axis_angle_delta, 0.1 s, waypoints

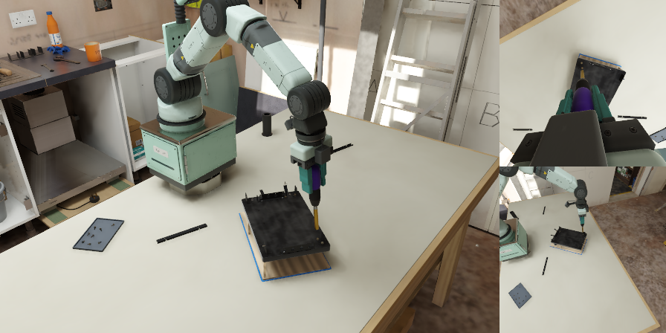R 570 -96 258, 5 8 -100, -17 -98 -9, 34. Camera 1074 -875 838, -59 64 -50, 75 66 -3

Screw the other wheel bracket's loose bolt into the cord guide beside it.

position: 0.1 -0.1 -0.2; rotation: 0.90 0.44 0.00 0.7; gripper: 2.5
